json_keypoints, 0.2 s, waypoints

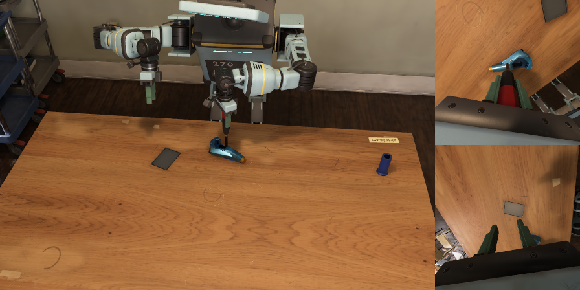R 465 -301 1030, 34 0 -94, -94 2 -34, 40. L 501 5 964, 1 0 -100, -86 -51 -1, 28. Base. Camera 1875 181 2157, -72 -11 -69, -12 99 -3
{"right": {"points": [424.9, -301.4, 1143.1, 493.8, -301.7, 1040.3, 437.2, -300.5, 1020.0]}, "left": {"points": [500.7, 4.4, 1084.1, 480.9, -7.6, 964.0, 521.8, 16.7, 964.3]}, "base": [0.0, 0.0, 0.000]}

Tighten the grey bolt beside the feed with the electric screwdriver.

{"right": {"points": [424.7, -301.0, 1145.0, 493.9, -301.4, 1042.4, 437.3, -300.1, 1021.9]}, "left": {"points": [497.1, -8.6, 1075.1, 488.0, -13.6, 955.1, 505.4, -3.2, 955.1]}}
